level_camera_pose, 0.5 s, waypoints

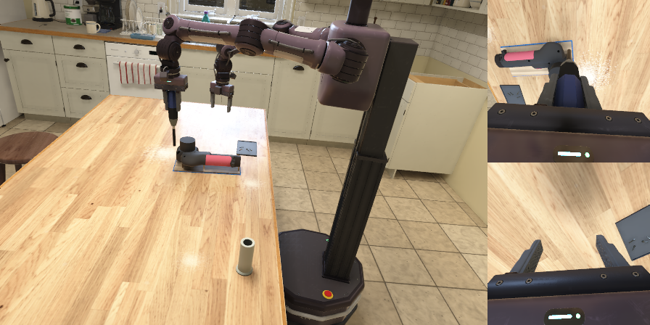R -62 584 1604, -1 100 0, 87 1 -48, 84. L -224 453 1203, 5 100 5, -99 4 14, 32. Base. Camera 725, 4 48 87, 100 -9 0
R484646651499600500587501452084 L444613551505600505401504514032 B500500500

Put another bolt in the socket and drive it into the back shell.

R484646651499600500588501452084 L444613551504600506401504514000 B500500415
